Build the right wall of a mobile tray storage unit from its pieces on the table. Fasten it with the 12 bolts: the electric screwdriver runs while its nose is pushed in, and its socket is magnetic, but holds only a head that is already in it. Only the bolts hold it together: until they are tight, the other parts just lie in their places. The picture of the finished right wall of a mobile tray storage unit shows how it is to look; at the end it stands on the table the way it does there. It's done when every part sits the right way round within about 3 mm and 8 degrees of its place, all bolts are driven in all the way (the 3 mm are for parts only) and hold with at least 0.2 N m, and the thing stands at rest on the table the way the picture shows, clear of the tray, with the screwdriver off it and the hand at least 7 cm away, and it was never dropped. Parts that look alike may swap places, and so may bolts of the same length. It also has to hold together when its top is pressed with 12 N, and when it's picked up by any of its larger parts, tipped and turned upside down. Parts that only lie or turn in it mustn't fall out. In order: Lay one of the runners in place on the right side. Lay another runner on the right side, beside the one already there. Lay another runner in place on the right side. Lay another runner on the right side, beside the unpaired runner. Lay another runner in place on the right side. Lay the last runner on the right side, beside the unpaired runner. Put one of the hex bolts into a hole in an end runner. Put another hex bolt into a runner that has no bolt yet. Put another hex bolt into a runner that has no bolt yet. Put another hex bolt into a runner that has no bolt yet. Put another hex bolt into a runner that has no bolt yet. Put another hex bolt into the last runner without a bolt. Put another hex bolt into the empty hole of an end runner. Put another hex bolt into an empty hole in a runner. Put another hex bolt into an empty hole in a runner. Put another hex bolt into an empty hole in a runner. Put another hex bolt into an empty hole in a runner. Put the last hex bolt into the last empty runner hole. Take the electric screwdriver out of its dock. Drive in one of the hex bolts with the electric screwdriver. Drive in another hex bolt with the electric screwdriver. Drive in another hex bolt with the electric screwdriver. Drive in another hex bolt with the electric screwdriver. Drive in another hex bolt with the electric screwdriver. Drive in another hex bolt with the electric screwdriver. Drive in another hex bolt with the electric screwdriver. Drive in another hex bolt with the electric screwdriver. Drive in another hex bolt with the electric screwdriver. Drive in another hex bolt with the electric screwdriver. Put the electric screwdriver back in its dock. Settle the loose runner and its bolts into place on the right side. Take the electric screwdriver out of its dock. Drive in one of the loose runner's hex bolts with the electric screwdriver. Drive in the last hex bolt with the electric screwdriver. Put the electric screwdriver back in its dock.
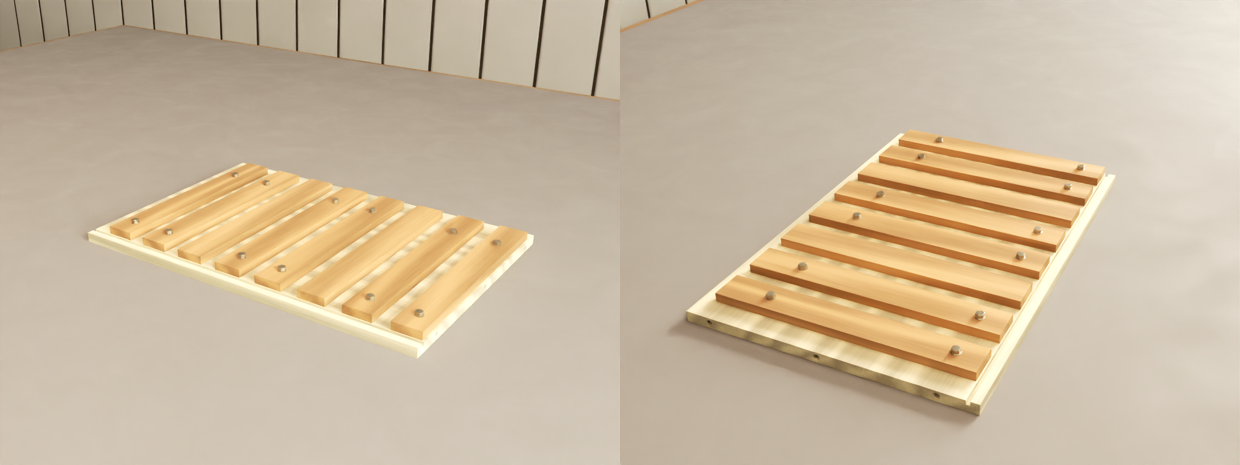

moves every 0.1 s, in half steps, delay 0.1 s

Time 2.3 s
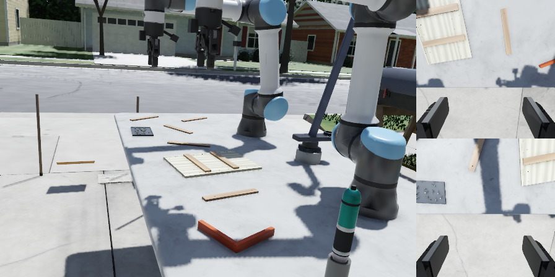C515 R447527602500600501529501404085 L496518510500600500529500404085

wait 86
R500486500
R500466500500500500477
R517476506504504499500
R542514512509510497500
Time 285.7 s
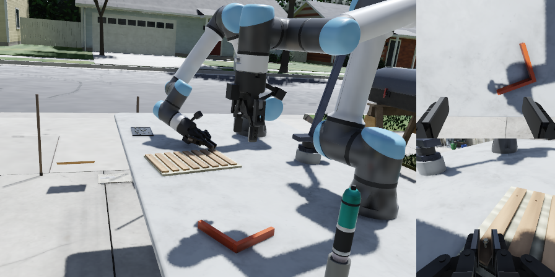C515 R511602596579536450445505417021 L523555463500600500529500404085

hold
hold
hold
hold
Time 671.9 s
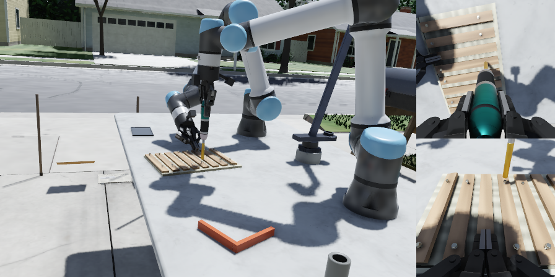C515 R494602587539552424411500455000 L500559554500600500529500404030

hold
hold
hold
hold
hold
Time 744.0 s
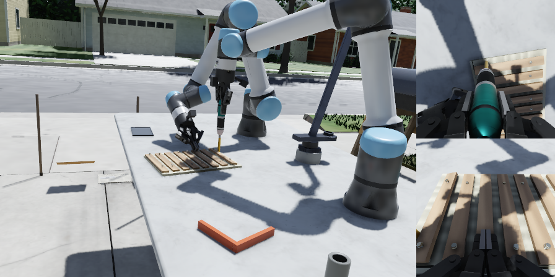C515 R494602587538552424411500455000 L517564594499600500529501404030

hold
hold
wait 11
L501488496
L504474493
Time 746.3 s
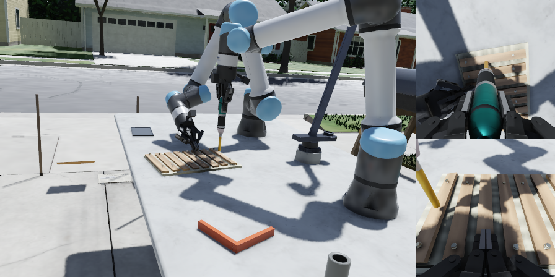C515 R494602587538552424411500455000 L517560582498600500529501404030

L499504497
L500504500
hold
L500500500
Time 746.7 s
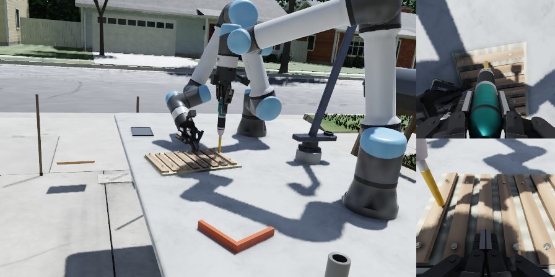C515 R494602587538552424411500455000 L517561581498600500529501404030

hold
hold
hold
hold
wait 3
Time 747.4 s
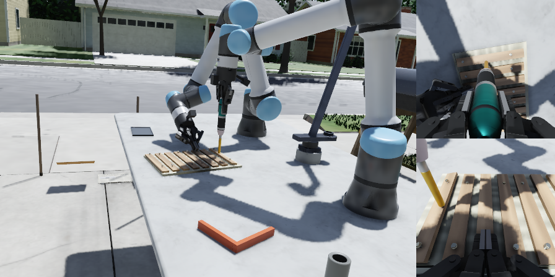C515 R494602587538552424411500455000 L517561581498600500529501404030

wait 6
L500500500
L500502500
L500502500
L500502500
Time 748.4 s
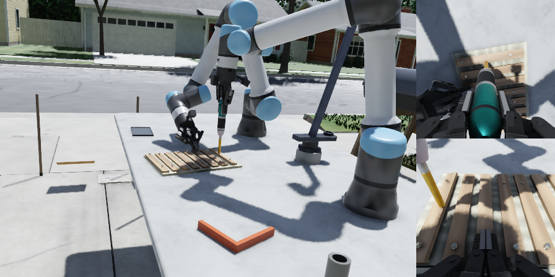C515 R494602587538552424411500455000 L517562581498600500529501404030

L500502500
L500502500
hold
L500502500
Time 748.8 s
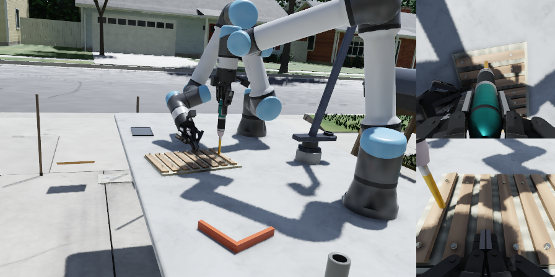C515 R494602587538552424411500455000 L517562581498600500529501404030

hold
L500504500
hold
L500506500
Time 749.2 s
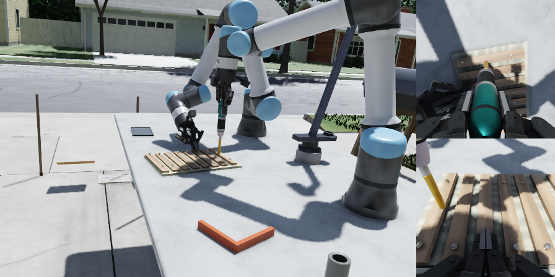C515 R494602587538552424411500455000 L517563581498600500529501404030

hold
L500506500
hold
hold
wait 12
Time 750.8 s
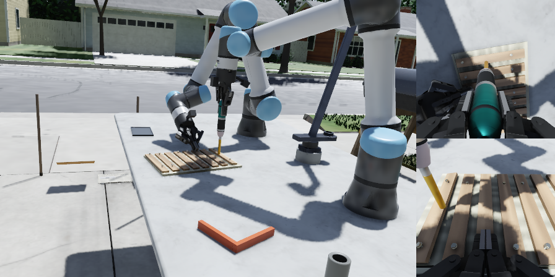C515 R494602587538552424411500455000 L517563581498600500529501404030

hold
hold
hold
hold
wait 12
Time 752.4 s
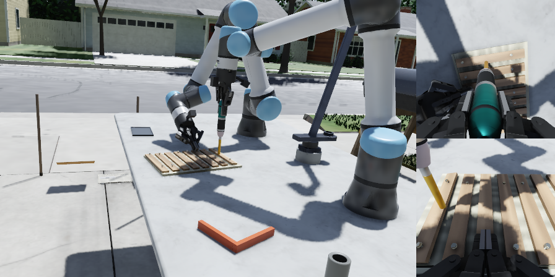C515 R494602587538552424411500455000 L517563581498600500529501404030

hold
hold
hold
hold
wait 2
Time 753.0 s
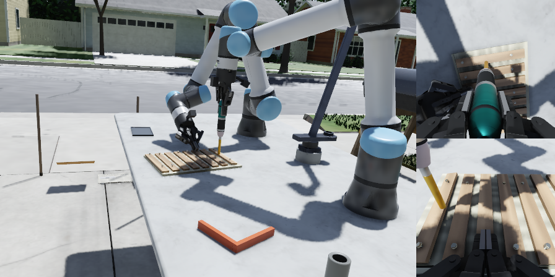C515 R494602587538552424411500455000 L517563581498600500529501404030

hold
hold
hold
hold
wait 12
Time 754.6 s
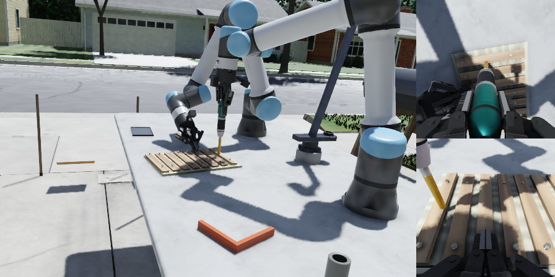C515 R494602587538552424411500455000 L517563581498600500529501404030

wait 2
L503502499
L505488497
L511480491
L524482478
L535492469
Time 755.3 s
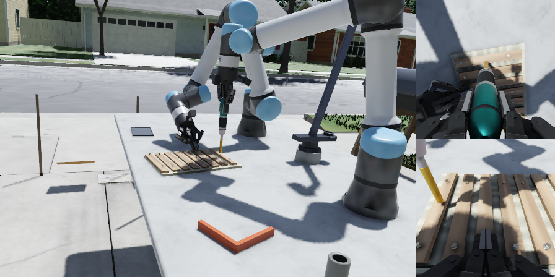C515 R494602587538552424411500455000 L519560579498600500529501404030

L538496466
L534496467
L529496469
L523498474
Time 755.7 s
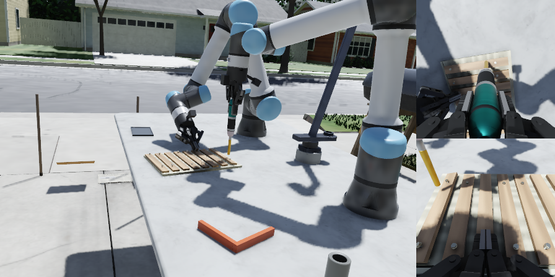C515 R494602587538552424411500455000 L526560572498600501529501404030

L514502482
L508506488
L502506492
L501504498
